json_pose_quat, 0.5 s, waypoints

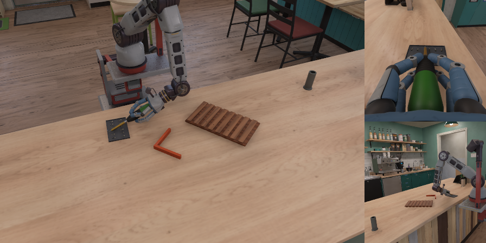R 717 -99 62, -4 -89 -45, -100 4 1, 8, tips 20 -11 145, 18 13 146, -18 13 145, -18 -12 146. Base. Camera 1757 -284 928, -70 28 -66, 38 93 0
{"arm": {"position": [0.717, -0.099, 0.062], "rotation": [0.379, 0.592, -0.613, 0.361], "gripper": 0.008, "thumb": [0.020, -0.011, 0.145], "index": [0.018, 0.013, 0.146], "middle": [-0.018, 0.013, 0.145], "ring": [-0.018, -0.012, 0.146]}, "base": [0.000, 0.000, 0.000]}

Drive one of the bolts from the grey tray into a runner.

{"arm": {"position": [0.716, -0.102, 0.062], "rotation": [0.382, 0.587, -0.615, 0.362], "gripper": 0.000, "thumb": [0.019, 0.003, 0.139], "index": [0.018, -0.010, 0.135], "middle": [-0.018, -0.006, 0.136], "ring": [-0.018, 0.010, 0.135]}}
